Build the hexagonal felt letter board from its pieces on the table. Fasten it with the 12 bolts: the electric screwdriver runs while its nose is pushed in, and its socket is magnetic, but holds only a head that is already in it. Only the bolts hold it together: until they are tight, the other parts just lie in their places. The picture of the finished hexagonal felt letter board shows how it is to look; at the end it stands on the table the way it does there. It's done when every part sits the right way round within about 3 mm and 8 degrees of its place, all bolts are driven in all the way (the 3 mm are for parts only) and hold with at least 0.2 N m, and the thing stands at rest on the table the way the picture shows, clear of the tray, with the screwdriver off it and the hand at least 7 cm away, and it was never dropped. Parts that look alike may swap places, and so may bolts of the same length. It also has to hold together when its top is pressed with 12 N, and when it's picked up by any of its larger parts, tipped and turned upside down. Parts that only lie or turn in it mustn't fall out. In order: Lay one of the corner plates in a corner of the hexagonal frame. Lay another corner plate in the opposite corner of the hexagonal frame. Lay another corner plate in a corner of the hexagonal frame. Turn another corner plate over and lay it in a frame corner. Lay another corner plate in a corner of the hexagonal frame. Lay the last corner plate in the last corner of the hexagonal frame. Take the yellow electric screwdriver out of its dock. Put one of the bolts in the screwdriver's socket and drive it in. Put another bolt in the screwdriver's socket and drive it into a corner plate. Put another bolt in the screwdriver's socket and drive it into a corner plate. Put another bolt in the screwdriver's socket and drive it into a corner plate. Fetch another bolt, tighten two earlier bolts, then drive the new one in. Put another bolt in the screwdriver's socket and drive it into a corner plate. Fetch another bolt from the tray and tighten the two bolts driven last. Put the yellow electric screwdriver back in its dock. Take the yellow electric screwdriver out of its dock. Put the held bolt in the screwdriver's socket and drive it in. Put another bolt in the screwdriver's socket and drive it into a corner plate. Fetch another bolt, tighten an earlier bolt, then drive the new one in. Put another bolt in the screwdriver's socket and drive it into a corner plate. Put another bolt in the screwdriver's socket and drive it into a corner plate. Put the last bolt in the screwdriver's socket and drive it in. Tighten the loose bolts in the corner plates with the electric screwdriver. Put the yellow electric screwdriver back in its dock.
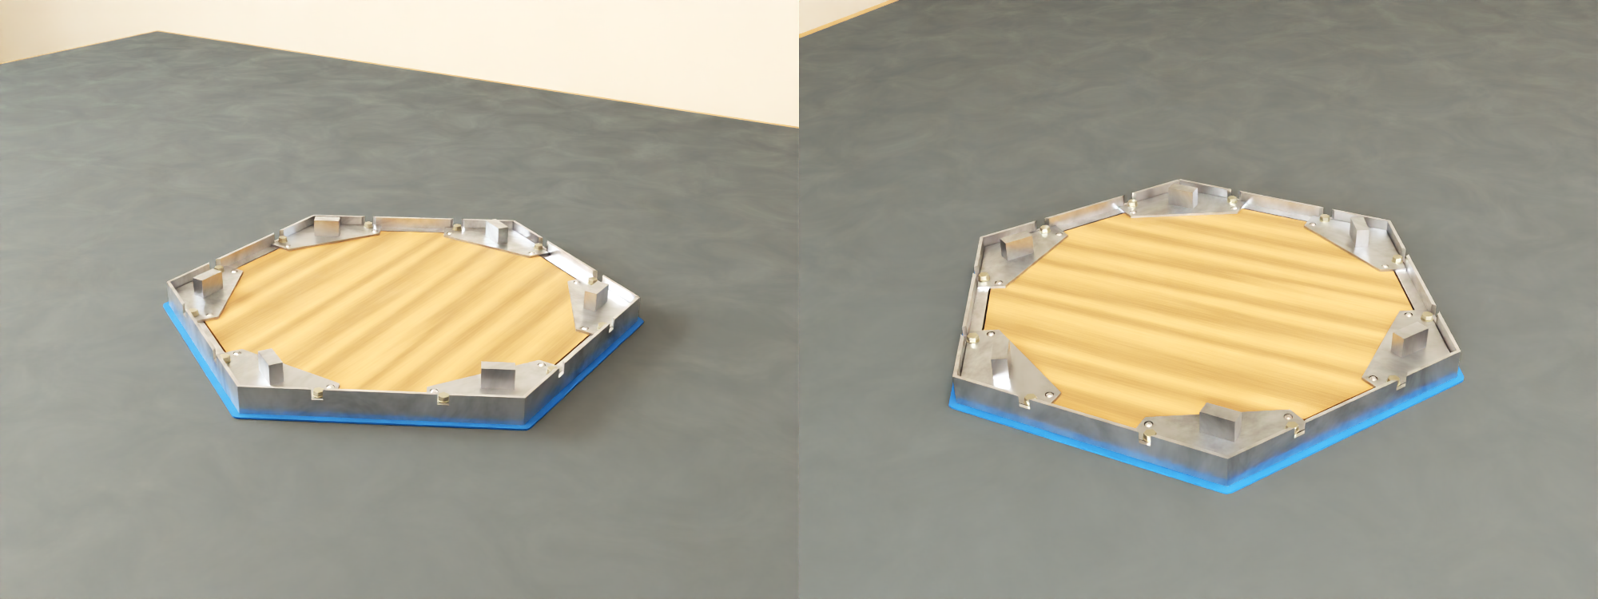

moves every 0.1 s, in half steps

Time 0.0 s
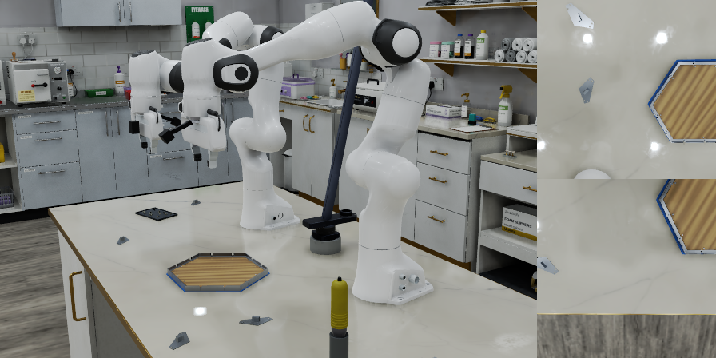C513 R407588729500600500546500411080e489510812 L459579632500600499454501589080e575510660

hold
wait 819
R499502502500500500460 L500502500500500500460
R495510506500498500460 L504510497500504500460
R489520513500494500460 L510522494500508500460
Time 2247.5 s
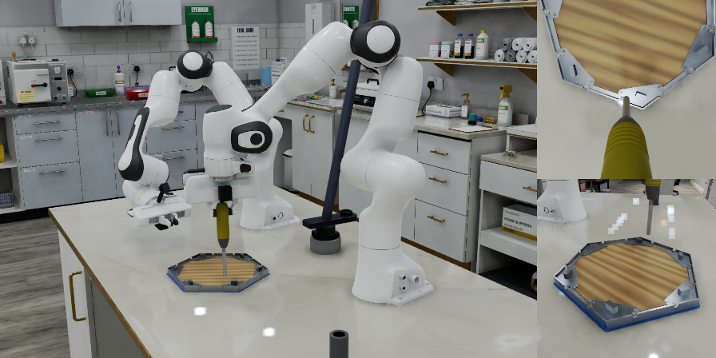C513 R421650741562526426423500436010e429536830 L466621664499600505595499530034e569511669

L498498486
hold
L500498500
hold
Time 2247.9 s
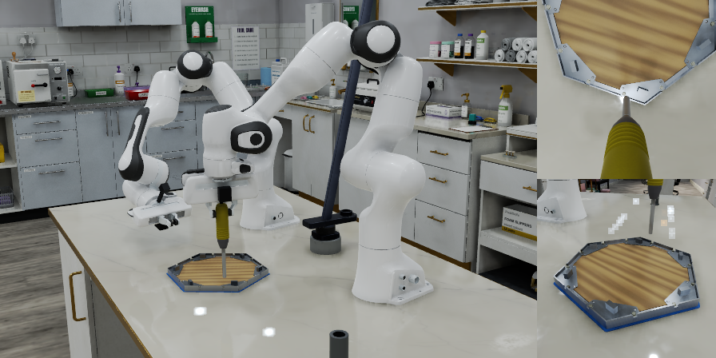C513 R421650741562526426423500436010e429536830 L466621663499600505596500529034e569511669

L500498500500502500500
L500498500
hold
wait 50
L498502499
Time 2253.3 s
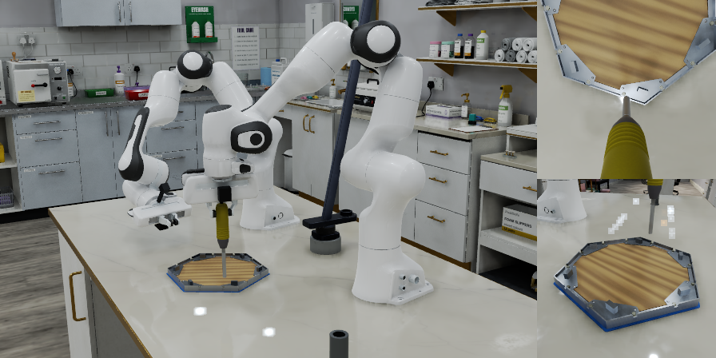C513 R421650741562526426423500436010e430536830 L466621663499600505596499528034e569511669

L495508497
L495514497
L496516500
L497514501
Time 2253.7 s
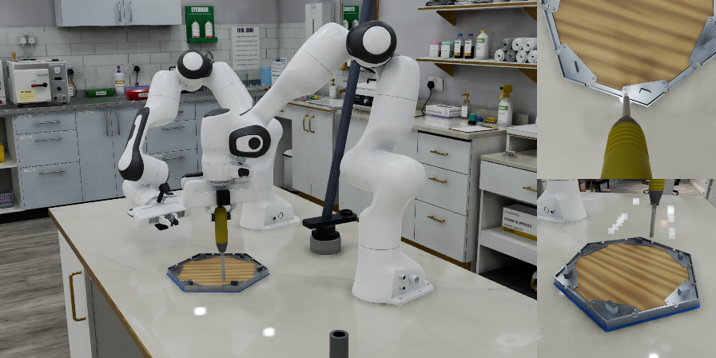C513 R421650741562526426423500436010e430536830 L465624663499600505596500529034e565511667

L500514500
L500512500
L500508500
L500504500
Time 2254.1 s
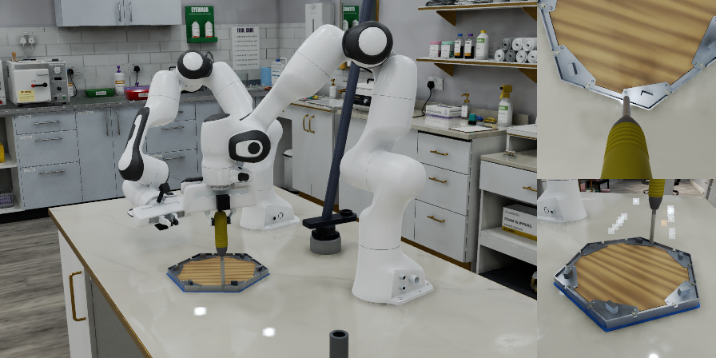C513 R421650741562526426423500436010e430536830 L465627663499600505596499528034e563511666

L500502500
L500502500
L500502500
L500502500
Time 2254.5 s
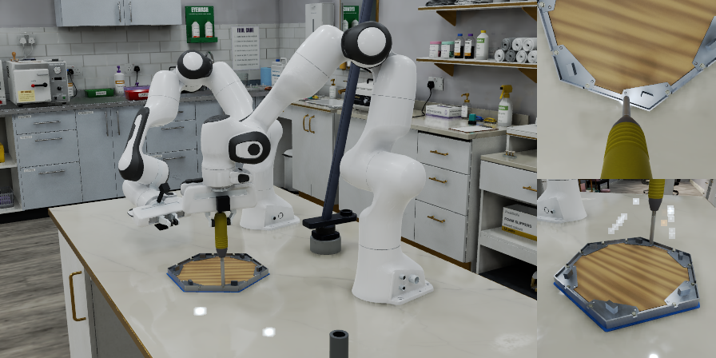C513 R421650741562526426423500436010e429536830 L465628663499600505596499528034e563511665

hold
L501504498
hold
L500506500
